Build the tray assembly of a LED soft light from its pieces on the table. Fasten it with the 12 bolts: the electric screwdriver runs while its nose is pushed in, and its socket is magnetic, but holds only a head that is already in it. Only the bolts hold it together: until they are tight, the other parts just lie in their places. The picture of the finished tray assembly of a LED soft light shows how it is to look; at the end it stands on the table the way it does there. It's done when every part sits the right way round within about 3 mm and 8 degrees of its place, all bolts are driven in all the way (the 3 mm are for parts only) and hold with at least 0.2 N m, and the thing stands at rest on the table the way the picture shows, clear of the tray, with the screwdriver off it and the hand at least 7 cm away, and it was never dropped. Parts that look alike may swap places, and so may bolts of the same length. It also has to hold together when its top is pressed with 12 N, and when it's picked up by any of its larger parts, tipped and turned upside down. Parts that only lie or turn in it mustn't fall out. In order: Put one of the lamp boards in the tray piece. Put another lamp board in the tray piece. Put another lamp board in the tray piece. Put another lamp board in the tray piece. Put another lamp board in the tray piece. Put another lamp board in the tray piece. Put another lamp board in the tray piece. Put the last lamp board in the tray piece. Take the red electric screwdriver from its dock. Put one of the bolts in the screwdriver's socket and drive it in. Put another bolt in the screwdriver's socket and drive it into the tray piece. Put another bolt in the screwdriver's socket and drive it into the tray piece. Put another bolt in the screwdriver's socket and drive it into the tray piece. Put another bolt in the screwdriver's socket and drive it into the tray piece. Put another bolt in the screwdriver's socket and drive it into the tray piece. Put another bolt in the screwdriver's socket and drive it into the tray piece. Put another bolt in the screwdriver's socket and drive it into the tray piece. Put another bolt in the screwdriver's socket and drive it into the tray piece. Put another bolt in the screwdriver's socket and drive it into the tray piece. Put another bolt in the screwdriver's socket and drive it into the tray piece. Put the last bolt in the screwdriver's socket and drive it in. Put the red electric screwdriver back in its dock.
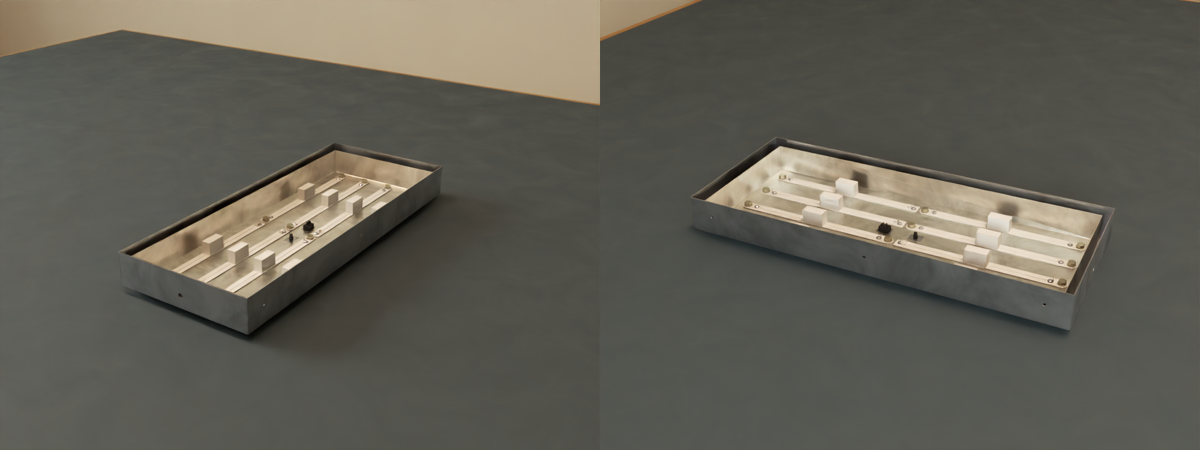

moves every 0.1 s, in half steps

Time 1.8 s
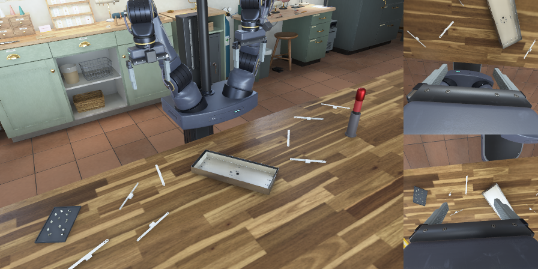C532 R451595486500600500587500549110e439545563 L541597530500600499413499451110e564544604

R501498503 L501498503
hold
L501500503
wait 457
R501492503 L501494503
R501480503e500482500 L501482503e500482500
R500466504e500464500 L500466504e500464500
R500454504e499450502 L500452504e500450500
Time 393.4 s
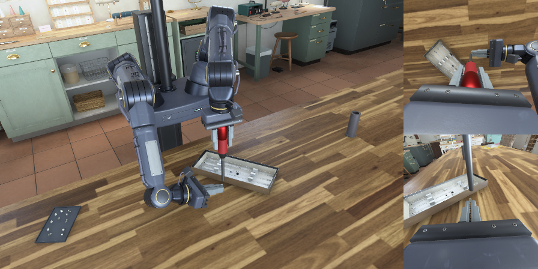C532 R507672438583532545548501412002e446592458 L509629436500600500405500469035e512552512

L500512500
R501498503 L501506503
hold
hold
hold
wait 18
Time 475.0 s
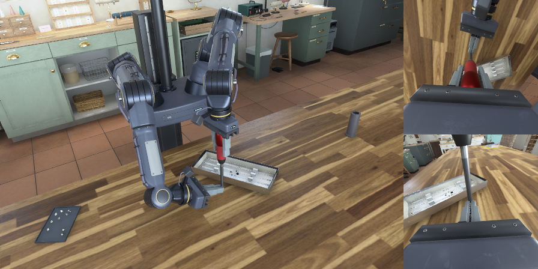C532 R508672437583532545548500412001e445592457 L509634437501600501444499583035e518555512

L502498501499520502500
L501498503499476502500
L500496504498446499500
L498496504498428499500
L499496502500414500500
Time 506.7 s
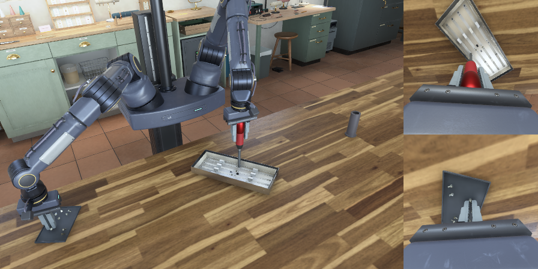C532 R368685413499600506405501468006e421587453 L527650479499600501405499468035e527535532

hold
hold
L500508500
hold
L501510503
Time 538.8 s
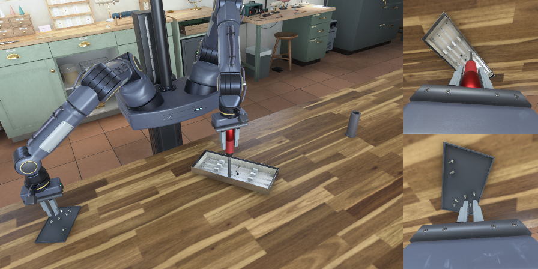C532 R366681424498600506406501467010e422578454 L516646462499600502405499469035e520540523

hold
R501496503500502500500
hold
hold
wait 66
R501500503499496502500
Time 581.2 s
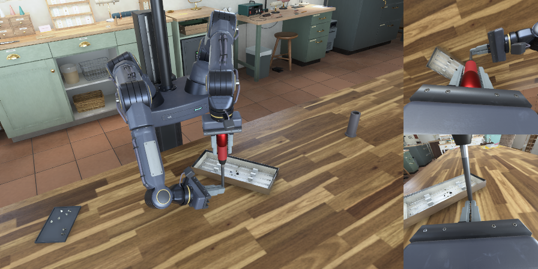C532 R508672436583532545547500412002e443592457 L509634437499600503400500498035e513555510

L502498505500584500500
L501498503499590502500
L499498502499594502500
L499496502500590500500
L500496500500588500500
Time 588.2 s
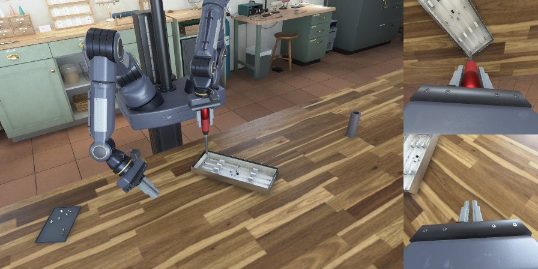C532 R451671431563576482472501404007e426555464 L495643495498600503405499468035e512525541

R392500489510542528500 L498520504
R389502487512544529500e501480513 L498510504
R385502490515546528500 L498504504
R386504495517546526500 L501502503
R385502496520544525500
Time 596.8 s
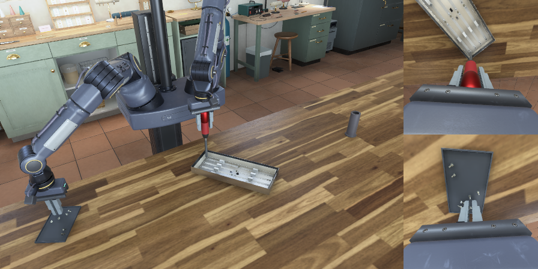C532 R369681424499600506401500484007e424577455 L495646495498600503405499468035e511526539

R502506501500496500500 L503498503
R503514499500494500500
R502516501 L503498503
R501514503500498500500
R499508502 L502500505
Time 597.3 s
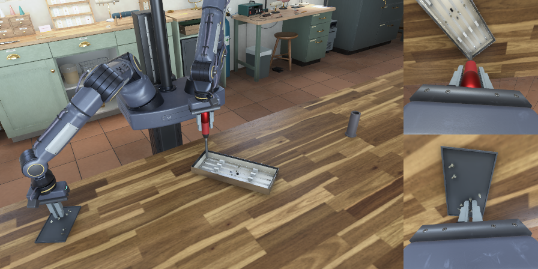C532 R370684424499600506402500481007e423579454 L495646495498600503405499468035e512526539

R500504500 L502502505
L503502503
hold
L501502503
L501504503
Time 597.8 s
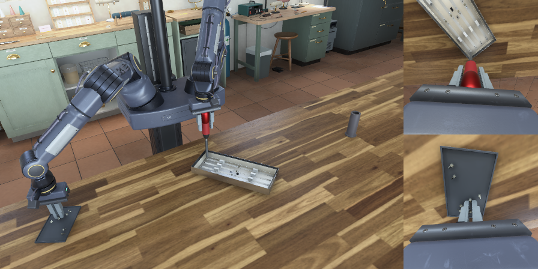C532 R370685424499600506402500481006e423580454 L496647496498600503405499468035e512527538

hold
hold
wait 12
L501500503
R500500500 L502496501
R500500500500500500494 L502496501
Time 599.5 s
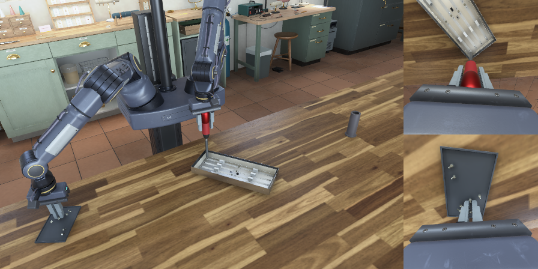C532 R370685424499600506402500481006e423580454 L496647495498600503405499468035e512527538

hold
hold
hold
hold
hold
hold
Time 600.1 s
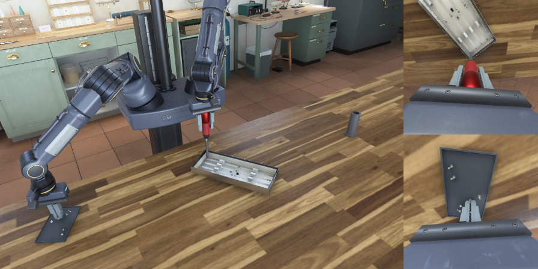C532 R370685423499600506402500481002e423580454 L496647495498600503405499468035e512527538

hold
hold
L501500503
hold
L499500502
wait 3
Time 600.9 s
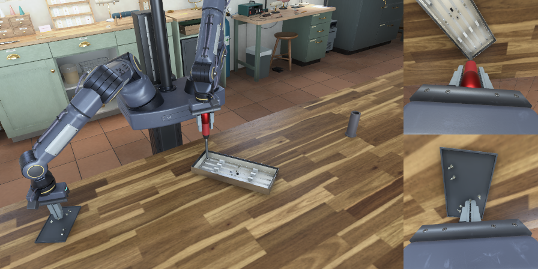C532 R370685423499600506402500481002e423580454 L496648495498600503405499468035e511527538

hold
hold
hold
hold
hold
L501498503
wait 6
L501498503
L501500503
L503500503
L503502503
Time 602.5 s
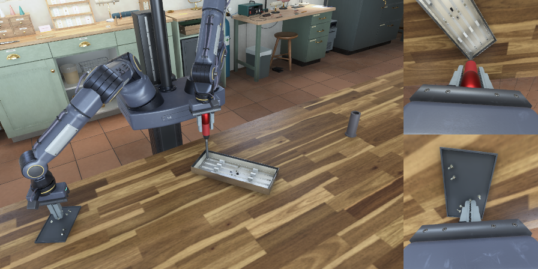C532 R370685423499600506402500481002e423580454 L496648495498600503405499468035e512527538

L501502503
hold
hold
L501502503
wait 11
L499502502
L497502501
L497500501
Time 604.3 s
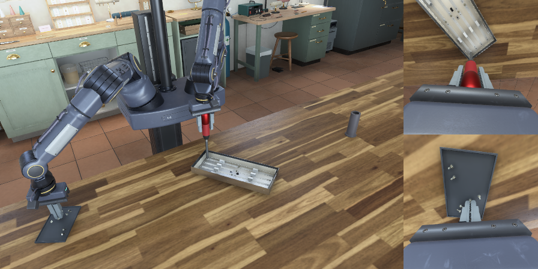C532 R370685423499600506402500481002e423580454 L496648495499600503405500468035e511527537

L497500501
hold
hold
L500500504
L502500505
L504500506
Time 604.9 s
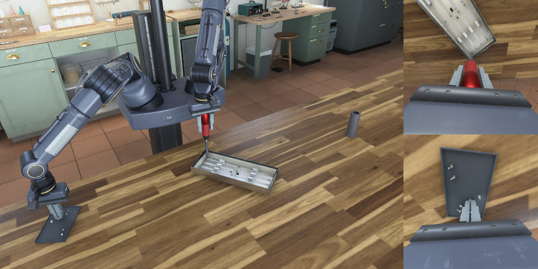C532 R370685423499600506402500481002e423580454 L496648495499600503405500468035e511527537

hold
hold
hold
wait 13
R501486503 L501504503
R503468503498498499500 L501506503
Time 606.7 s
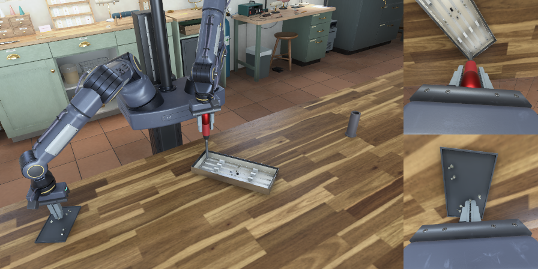C532 R370684424499600507402500481002e423579454 L496648496498600503405499468035e512527537

R529460503491488496500e523458513 L501508503
R568468508483474493500 L499510502
R599480510475462492500 L499510502
R611490508472458489500
R613490509474456485500 L501508503
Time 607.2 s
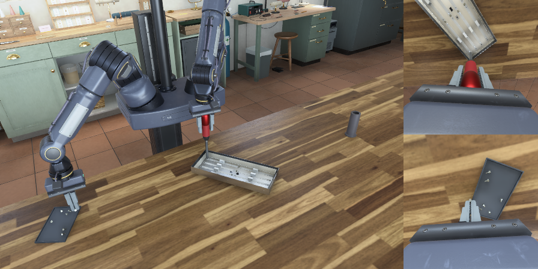C532 R388678425506599490410501457002e429563461 L496649495498600503405499468035e511528537

R616486513473454482500e481434531 L501510503
R617484515473454481500
R619484516476454479500e473464519 L498510504
R620486514477452476500
R620488512479452472500e484494502 L501510503
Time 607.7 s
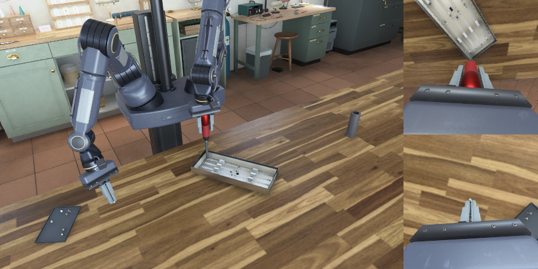C532 R420674429532592475437501423002e423550467 L496649495499600503405500468035e511528536

R617486511482454471500
R620484512483452472500
R620488512486454471500
R622496513489454468500e515538478
R622500513494454467500
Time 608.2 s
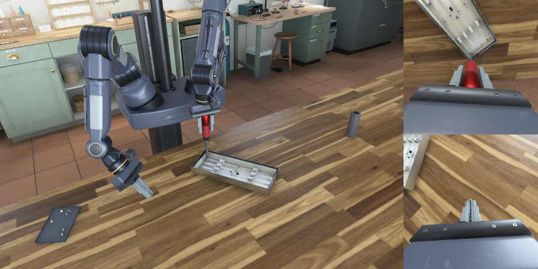C532 R451672432564575484474501403002e423554464 L496650495499600503405500468035e511528536

R620494512496454468500 L502510501
R617492511498456469500
R615496510500456468500
R612500511502458468500e539572477
R611500515504458469500
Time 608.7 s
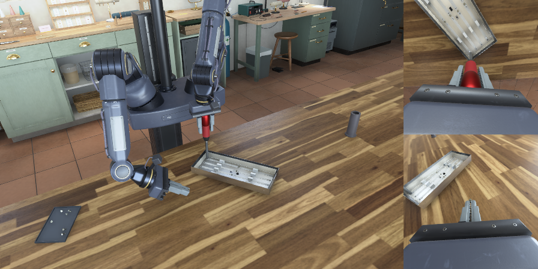C532 R482671434583553514516501401002e431569458 L496650495498600504405499468035e511528536

R612498515505458472500 L503510503
R608498511506462474500
R589498510506470479500
R557500508506480485500
R531498504504490491500
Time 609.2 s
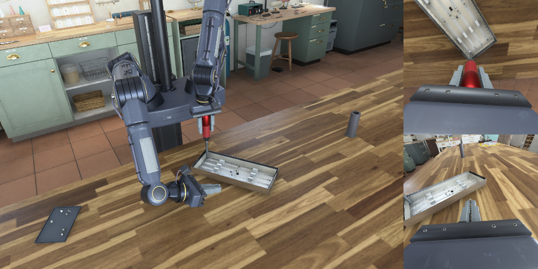C532 R506671437583533544546500411002e441590456 L496650495498600503405499468035e512528536

hold
R502498501
hold
hold
L501508503
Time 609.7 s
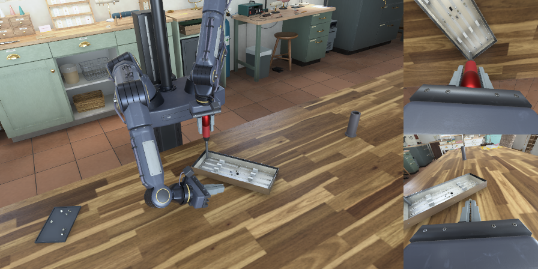C532 R508671437583532545547500412002e442592456 L496650495498600503405499468035e511528536

L499508502
hold
hold
hold
L501508503
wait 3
L501504503
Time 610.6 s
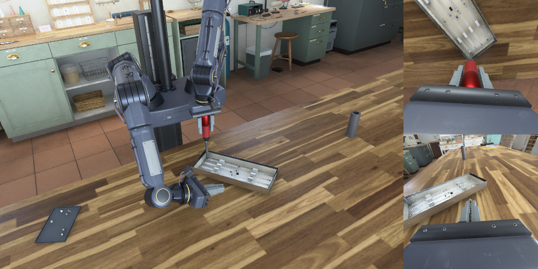C532 R508671437583532545547500412002e442592456 L496650495498600503405499468035e511528536

L499496502
L498494504
hold
L501500503
hold
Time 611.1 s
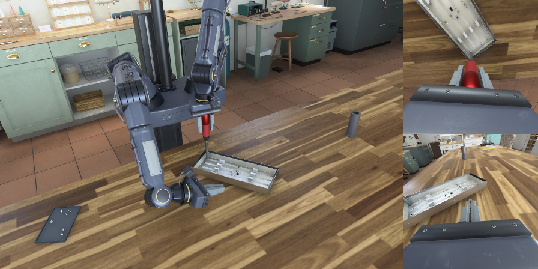C532 R508671437583532545547500412002e442592456 L496649495498600503405499468035e511527537

hold
hold
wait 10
L501500498504500502500
L505502489510500502500
L508504480519500506500
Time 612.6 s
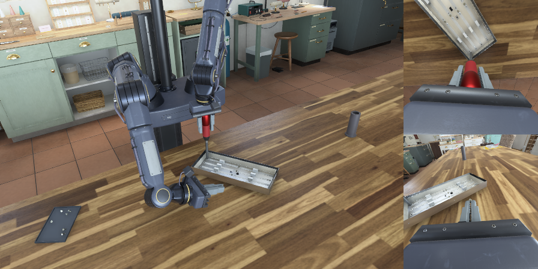C532 R508671437583532545547500412002e442592456 L496649495498600505405499468035e512529535

L512506470527500509500
L512508466529500509500
L509510467529500509500
R499498502500498500500 L508510471525500508500
L507508477519500506500
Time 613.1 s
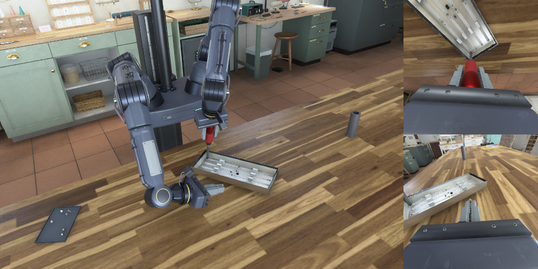C532 R508671437583532545548500412002e442592456 L499650485489593534405500468035e518542521

L506502485513500505500
L503496493506500502500
L502482496
L500466500
L503452488494500500500
